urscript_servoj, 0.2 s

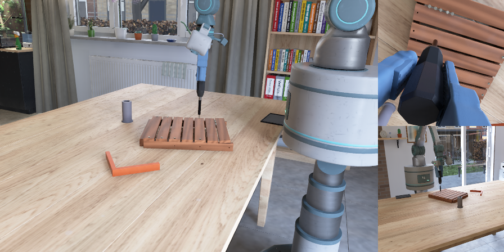R joints -7 30 124 2 24 -17, 475 61 212, 3 2 -100, -38 92 1, 29. Torso joints 285. Base. Camera 65 1122 405, 37 -87 -32, -92 -40 3
servoj([-0.1299, 0.5296, 2.1619, 0.0348, 0.4160, -0.3033])
rq_move(173)
set_torso([0.285])
set_base([0.000, 0.000, 0.0000])

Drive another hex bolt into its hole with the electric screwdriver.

servoj([-0.0994, 0.5934, 2.0196, 0.0206, 0.4880, -0.3194])
rq_move(255)
set_base([0.000, 0.000, -0.0001])
